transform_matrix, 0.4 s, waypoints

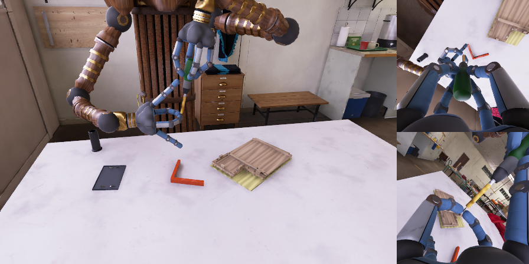R 596 1 222, 1 100 2, 100 -1 0, 4, tips 0 -12 163, 142 0 161, 0 12 163, -141 0 162. L 598 32 395, 1 -23 -97, -4 97 -23, 29, tips 0 25 178, 25 0 178, 1 -24 178, -24 0 178. Base. Camera 1467 -108 629, -86 18 -48, 19 98 1
right matrix: 0.005 1.000 0.005 0.596 -0.015 -0.005 1.000 0.001 1.000 -0.005 0.015 0.222; gripper: 0.004; thumb: 0.000 -0.012 0.163; index: 0.142 0.000 0.161; middle: 0.000 0.012 0.163; ring: -0.141 0.000 0.162
left matrix: -0.999 -0.036 0.010 0.598 -0.037 0.972 -0.233 0.032 -0.001 -0.233 -0.972 0.395; gripper: 0.029; thumb: 0.000 0.025 0.178; index: 0.025 0.000 0.178; middle: 0.001 -0.024 0.178; ring: -0.024 0.000 0.178
base: 0.000 0.000 0.000

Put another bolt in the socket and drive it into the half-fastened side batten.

right matrix: 0.045 0.998 -0.037 0.596 0.197 0.027 0.980 -0.071 0.979 -0.051 -0.195 0.205; gripper: 0.005; index: 0.146 0.000 0.158; middle: 0.000 0.011 0.163; ring: -0.147 0.000 0.157
left matrix: -0.999 -0.035 0.011 0.600 -0.037 0.974 -0.225 0.041 -0.003 -0.225 -0.974 0.386; gripper: 0.014; thumb: 0.004 -0.004 0.159; index: -0.016 0.002 0.150; middle: 0.001 0.015 0.150; ring: 0.006 0.000 0.160
